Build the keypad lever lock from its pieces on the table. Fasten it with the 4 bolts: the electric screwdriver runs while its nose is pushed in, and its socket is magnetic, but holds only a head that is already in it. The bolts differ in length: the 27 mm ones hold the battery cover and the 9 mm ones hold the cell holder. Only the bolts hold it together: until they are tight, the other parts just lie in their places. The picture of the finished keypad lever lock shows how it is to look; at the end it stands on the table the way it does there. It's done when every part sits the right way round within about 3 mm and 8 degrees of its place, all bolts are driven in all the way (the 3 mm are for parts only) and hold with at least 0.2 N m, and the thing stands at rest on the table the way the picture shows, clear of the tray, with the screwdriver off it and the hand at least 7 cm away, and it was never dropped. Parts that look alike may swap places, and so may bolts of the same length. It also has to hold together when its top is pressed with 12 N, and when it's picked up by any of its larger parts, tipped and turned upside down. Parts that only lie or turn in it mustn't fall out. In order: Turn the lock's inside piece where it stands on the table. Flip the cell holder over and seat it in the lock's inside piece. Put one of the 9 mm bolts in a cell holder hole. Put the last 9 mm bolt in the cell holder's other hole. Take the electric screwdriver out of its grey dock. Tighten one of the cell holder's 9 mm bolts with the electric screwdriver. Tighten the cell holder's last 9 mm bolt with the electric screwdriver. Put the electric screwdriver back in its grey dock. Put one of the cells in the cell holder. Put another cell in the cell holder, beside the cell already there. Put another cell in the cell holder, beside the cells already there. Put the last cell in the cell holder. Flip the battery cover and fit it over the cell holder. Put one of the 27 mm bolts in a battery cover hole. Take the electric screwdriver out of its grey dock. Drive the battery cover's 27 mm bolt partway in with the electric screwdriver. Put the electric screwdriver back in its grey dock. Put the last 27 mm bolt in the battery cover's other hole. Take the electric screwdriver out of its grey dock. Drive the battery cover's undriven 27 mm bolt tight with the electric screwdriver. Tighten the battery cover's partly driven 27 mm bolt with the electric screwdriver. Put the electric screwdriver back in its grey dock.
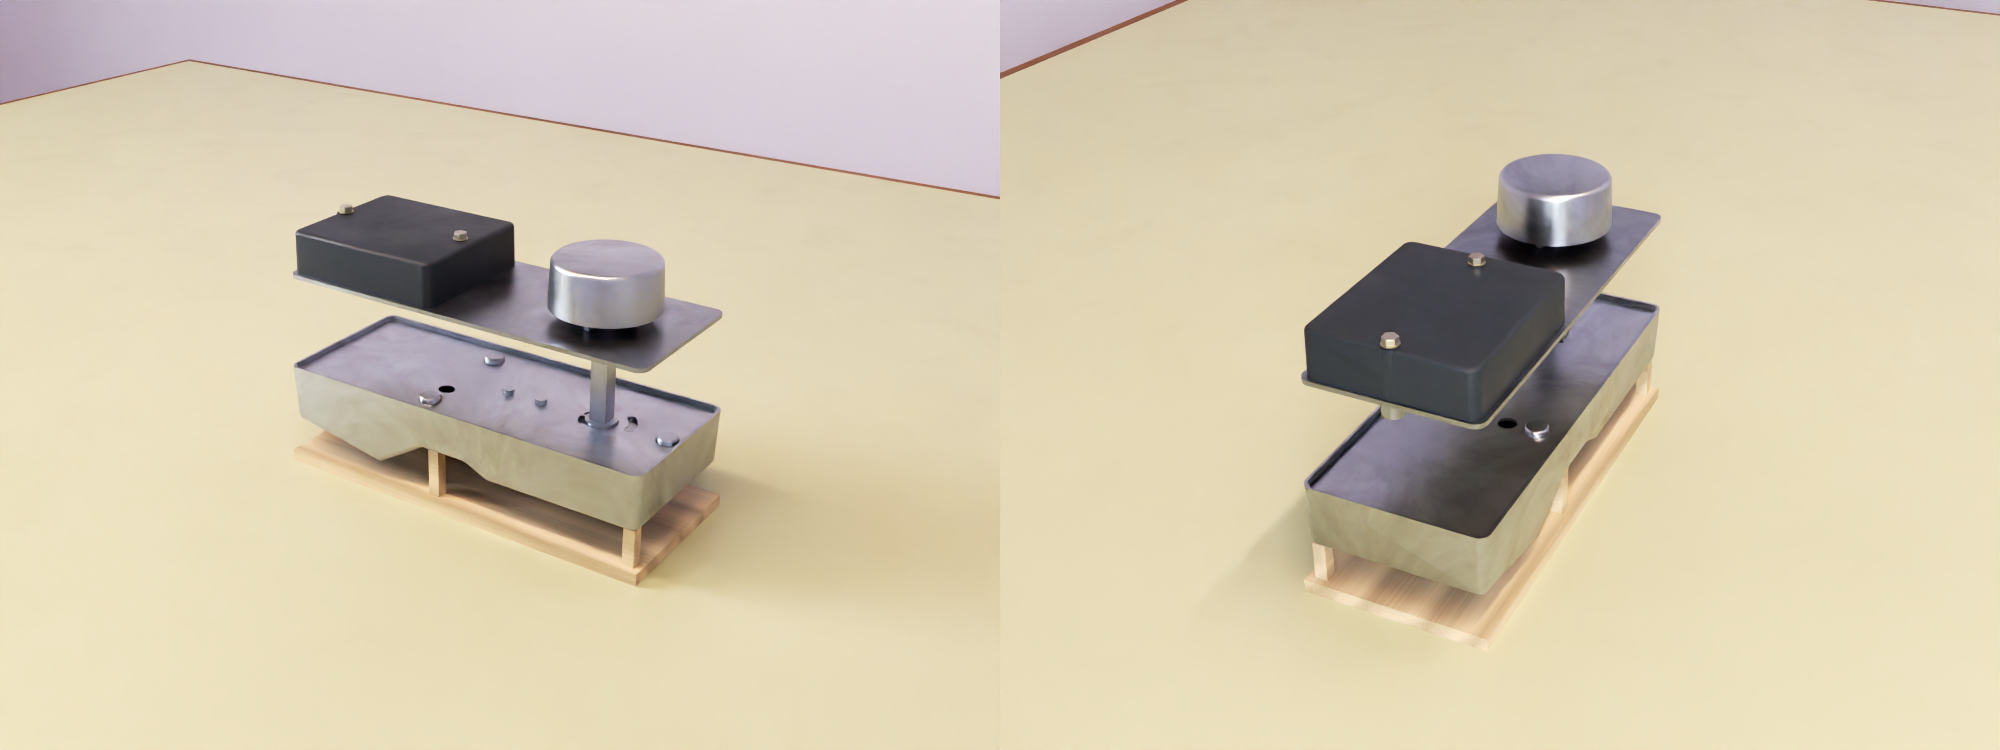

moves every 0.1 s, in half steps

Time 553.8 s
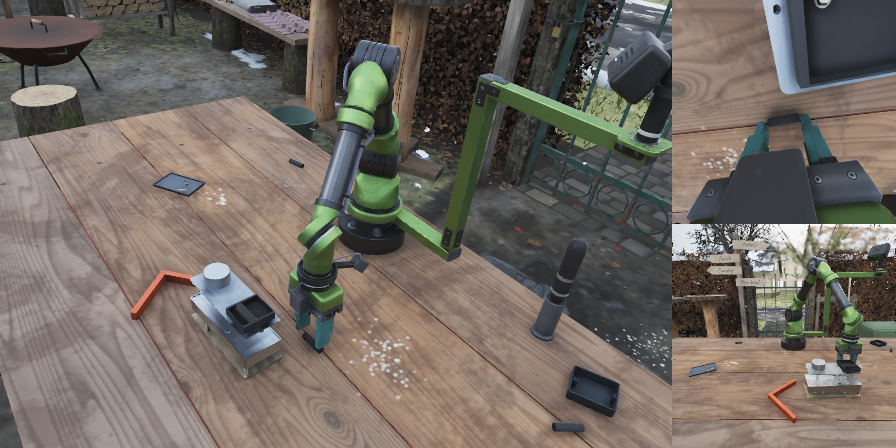C534 R503681424500600500434500575055e523569476

hold
hold
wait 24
R502502501499500502500
R505508503492500508500
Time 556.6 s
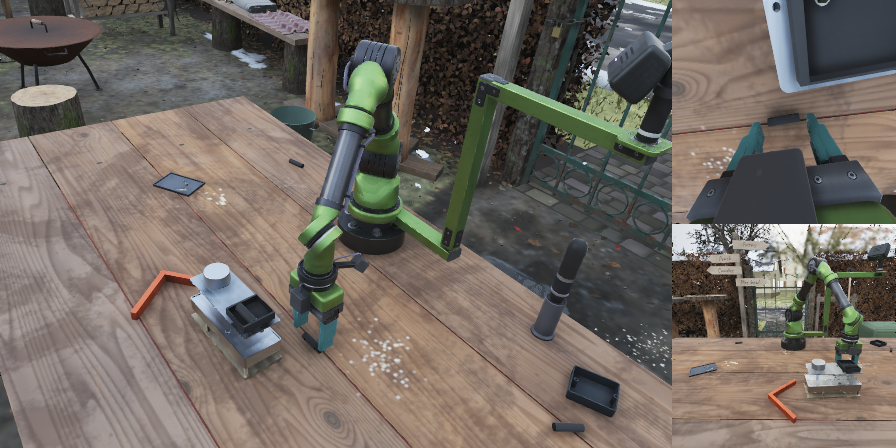C534 R503681424499600500434499575062e523569476

R507516504489500511500
R505520503492500508500
R502516501
R501508502
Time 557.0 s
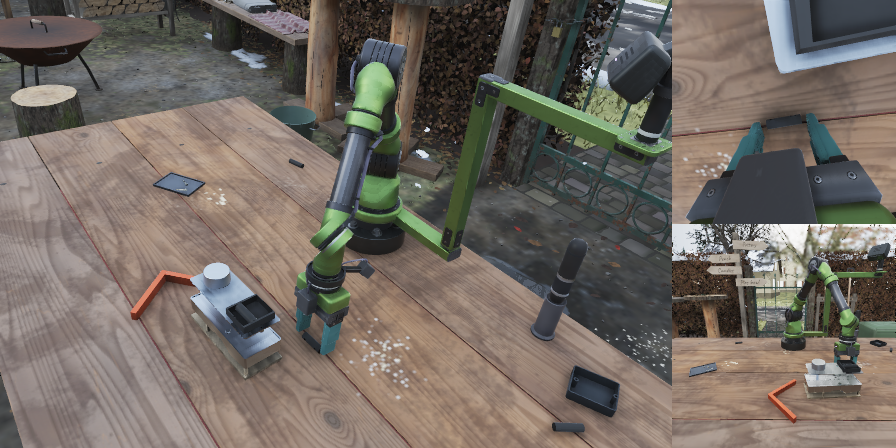C534 R504685424493600494434500576062e526569476

R500502500
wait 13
R500500500500500500460
R500500500500500500460
R500500500500500500460
hold
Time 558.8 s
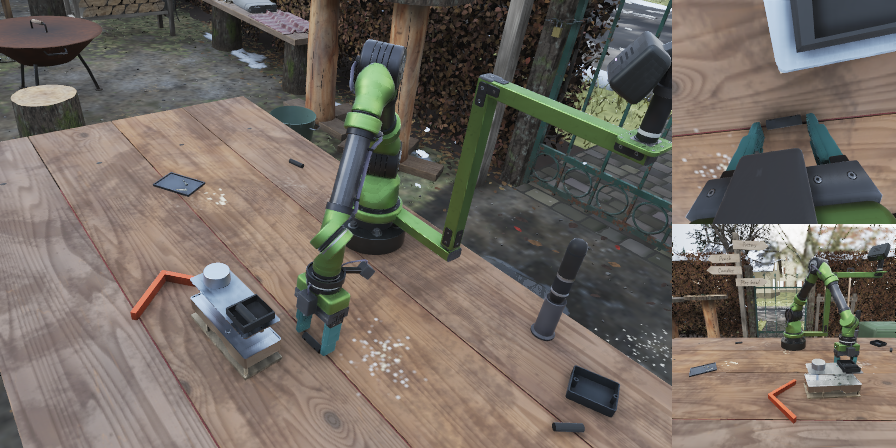C534 R504685424493600494434500575060e526569475

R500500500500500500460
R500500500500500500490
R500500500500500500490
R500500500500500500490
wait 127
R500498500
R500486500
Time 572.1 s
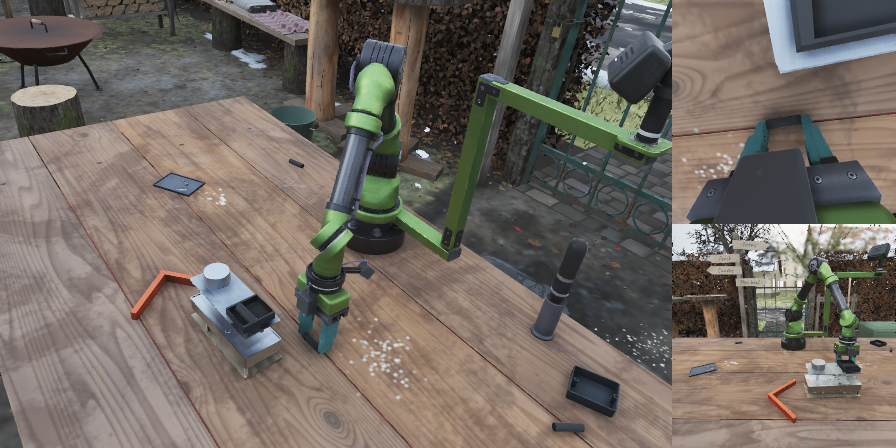C534 R504685424493600494434500576048e526569476

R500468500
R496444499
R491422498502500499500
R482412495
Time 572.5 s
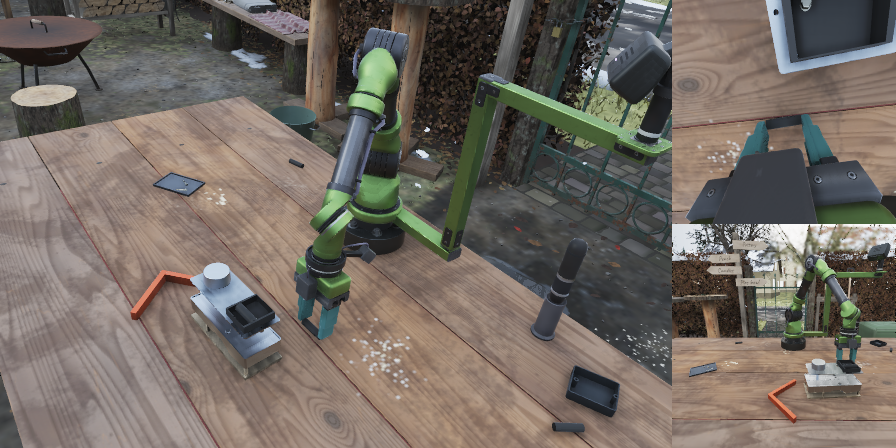C534 R503673424493600494434500575049e527565482

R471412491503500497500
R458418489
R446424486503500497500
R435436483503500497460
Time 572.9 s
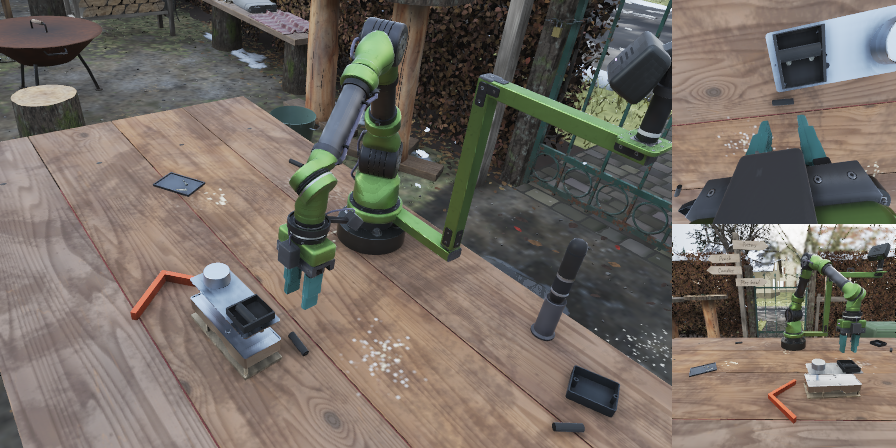C534 R495655422495600496434500575038e526563487

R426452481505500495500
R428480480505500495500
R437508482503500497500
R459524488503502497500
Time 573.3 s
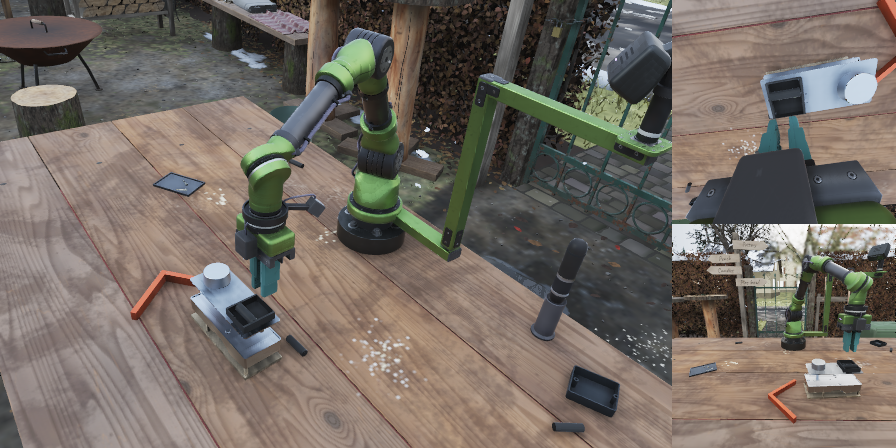C534 R481649418499600499434500575016e519567481

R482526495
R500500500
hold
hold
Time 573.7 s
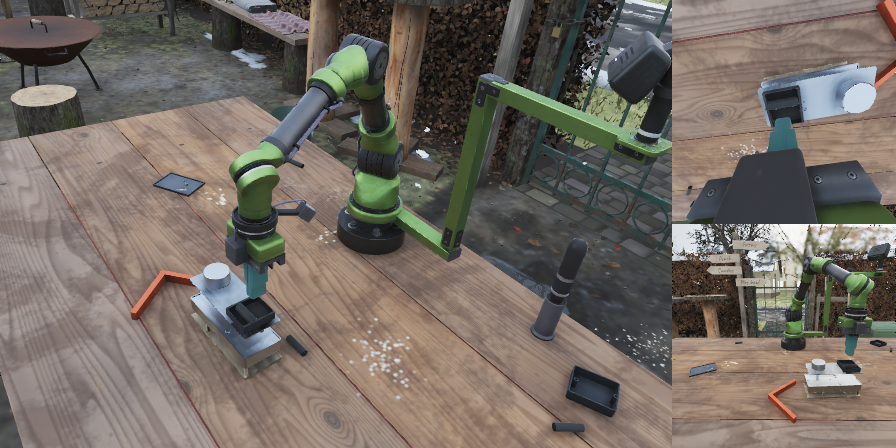C534 R478651417500600500435500576000e517568479

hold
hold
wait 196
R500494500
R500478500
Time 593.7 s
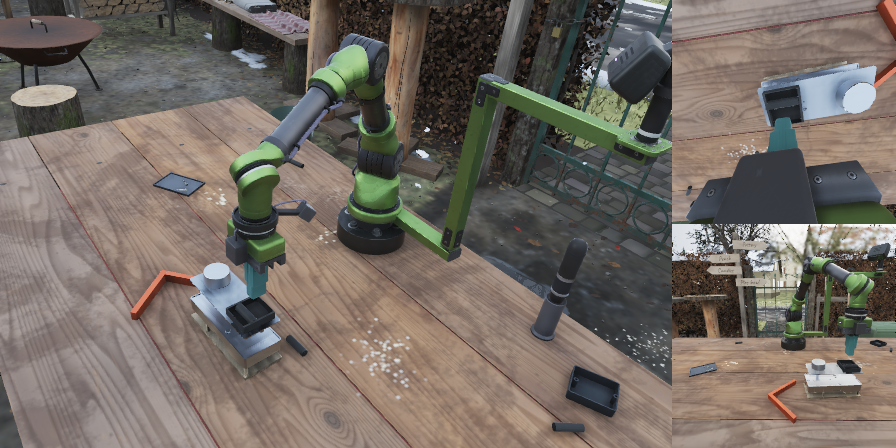C534 R478651417500600500435500576000e517568479

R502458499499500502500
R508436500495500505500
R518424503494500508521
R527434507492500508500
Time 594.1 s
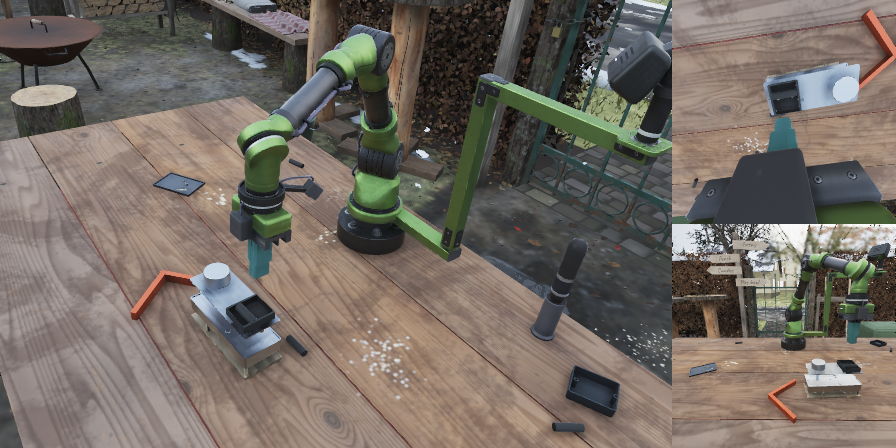C534 R479640417497600498435500576000e521565484

R532458510491498511540
R538494510489498511540
R542528511489500513540
R542558511489500511538
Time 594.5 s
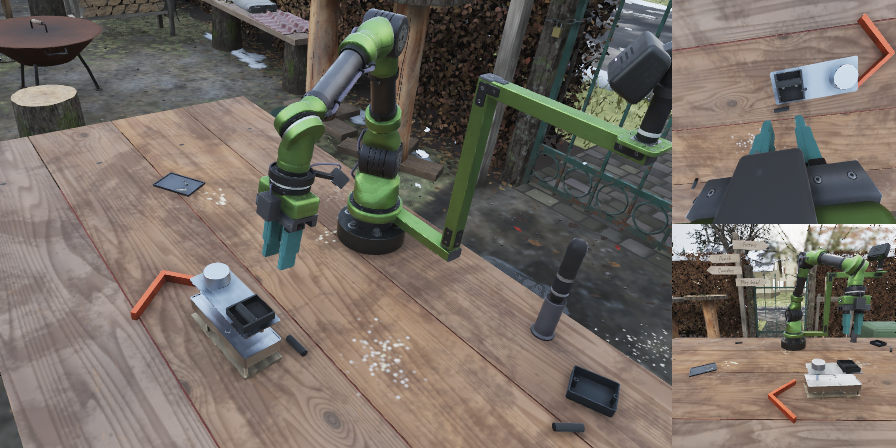C534 R488636420487599489434500575039e527560494

R538578508491500511500
R529590507492500508500
R520596505494500508500
R514598505493500506500
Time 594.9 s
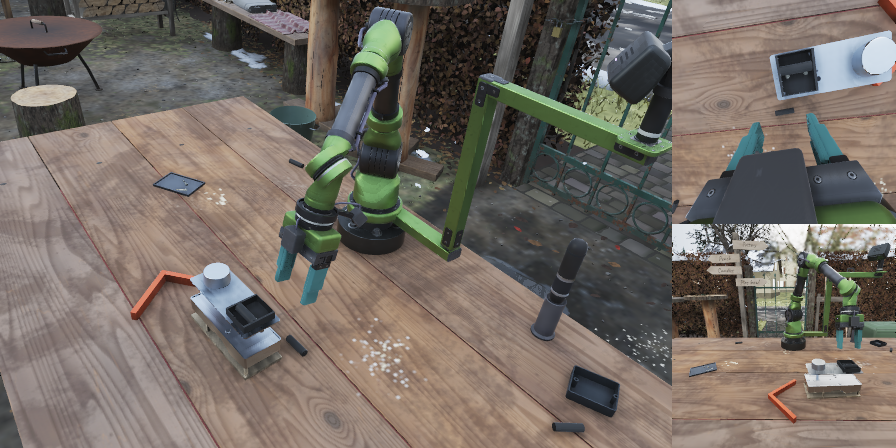C534 R494655421480597483434500576062e529560494

R509594504495498504500
R507588502497498503500
R504576501497500503500
R502554499
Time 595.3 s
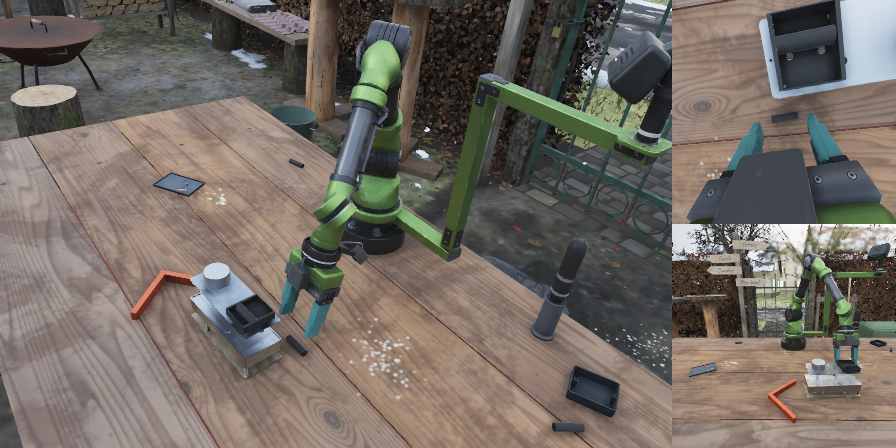C534 R496674422478595480434500575062e528564484

R499534498
hold
R500504500
hold
hold
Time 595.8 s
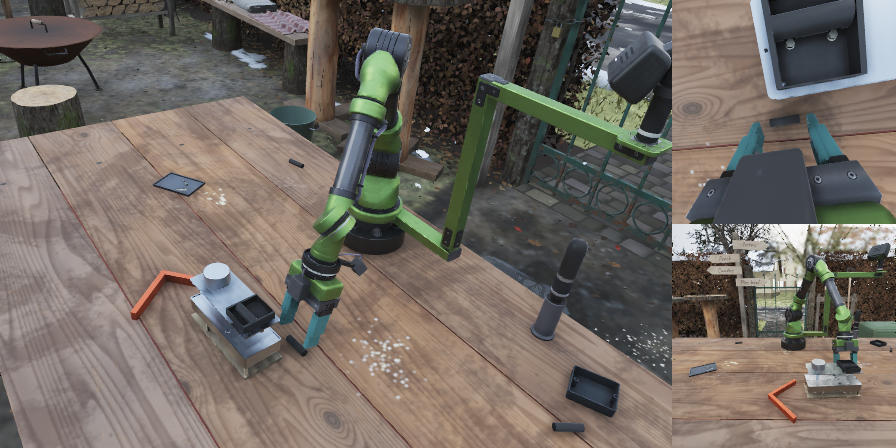C534 R496679422477595480434500575062e528565481

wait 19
R500502500
R499514498
R498528499
R499530498
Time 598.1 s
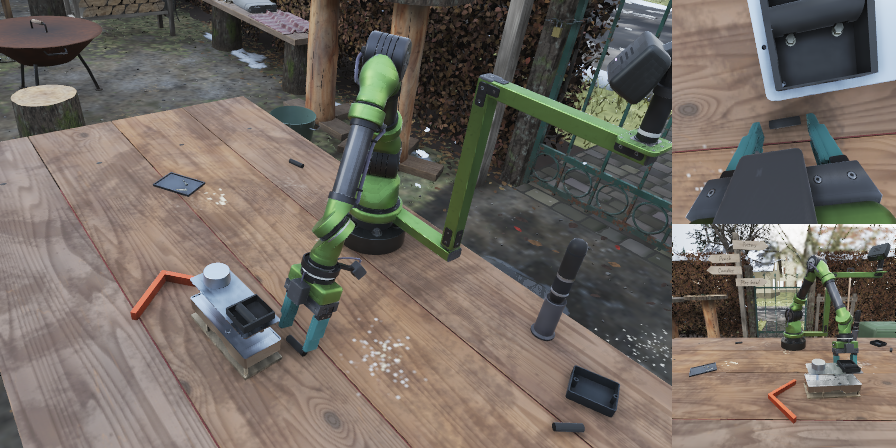C534 R496682421477595480434500575062e528567479

R499524498
R499514498
hold
hold
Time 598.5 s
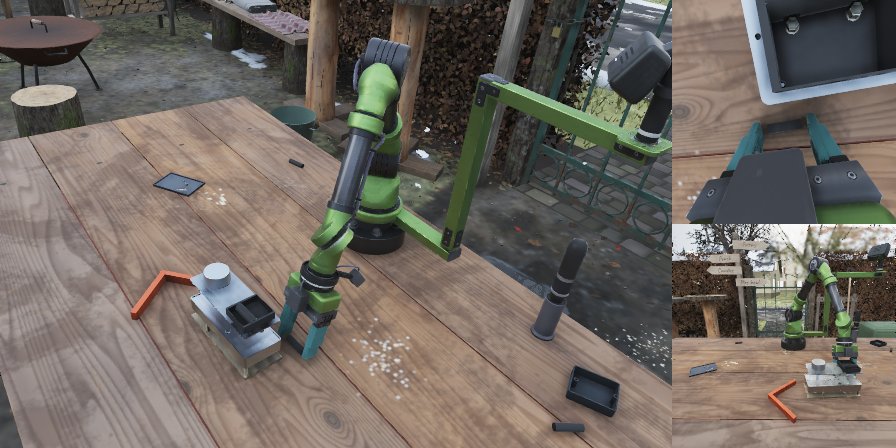C534 R496685421477595480434500575062e527568476

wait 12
R500500500500498500460
R500500500500498500460
R501500502500500500460
hold
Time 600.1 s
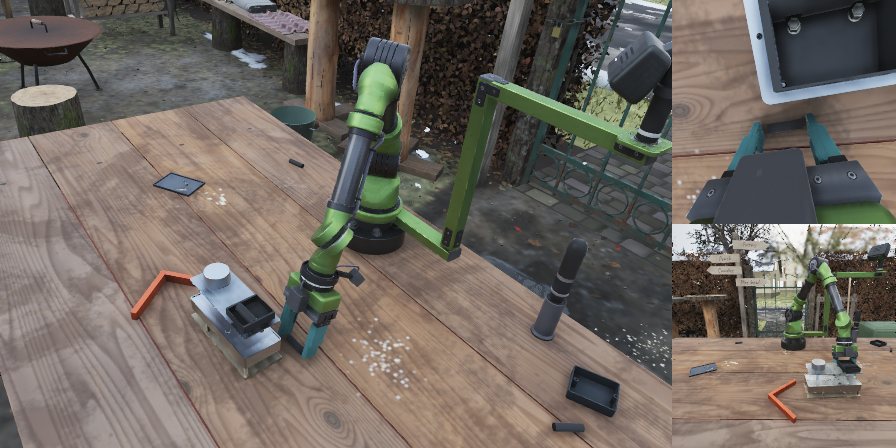C534 R496685421477595480434500575053e527568476

R500500500500500500460
R500502500500500500490
R500502500500500500490
R500502500501500502490
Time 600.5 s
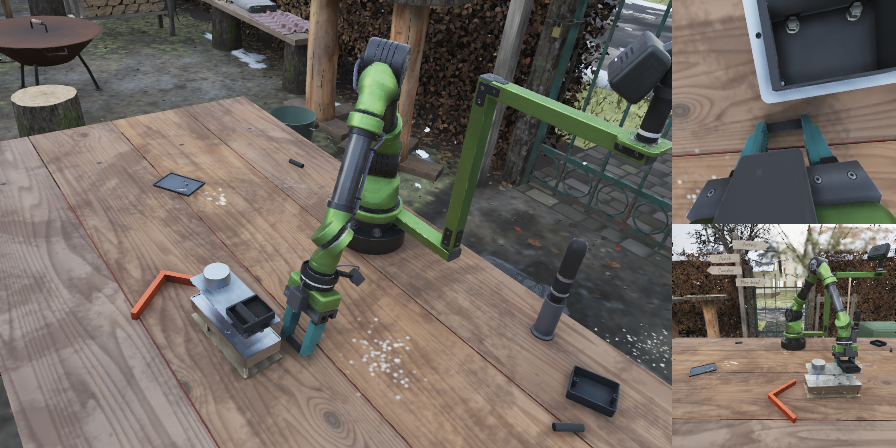C534 R496685421478595480434500575048e527568476

hold
R500502500500500500500
hold
hold
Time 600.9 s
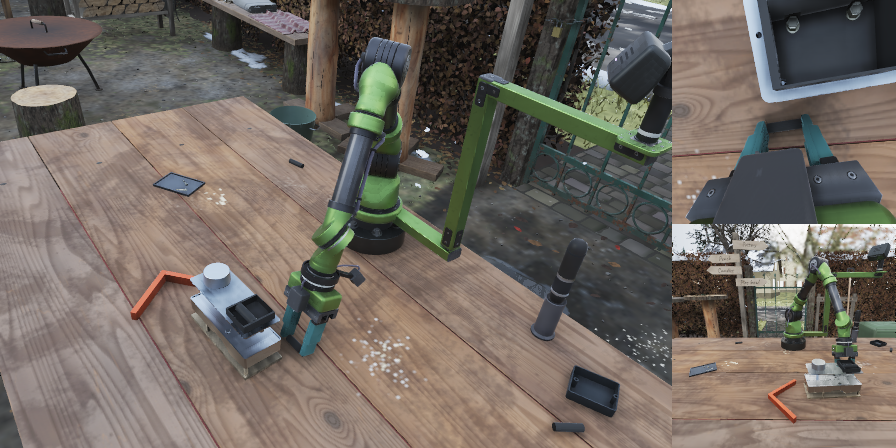C534 R496685421477595479434500575048e528568476

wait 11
R502498499
R505488496499500502500
R514478492497500503500
R535484484494500508462
